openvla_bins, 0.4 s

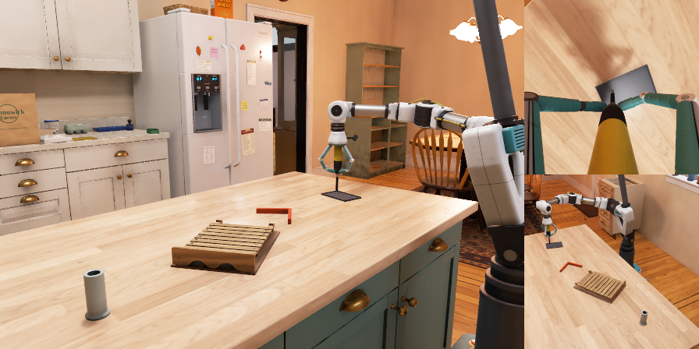R 328 12 1773, 3 98 21, -35 21 -91, 20, tips 0 -15 166, 15 9 166, -14 9 166. Base. Camera 446, -1 -98 -20

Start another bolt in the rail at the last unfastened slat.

127 127 128 128 127 128 7 128 128 128 128 128 128 128 128 128 128 128 128
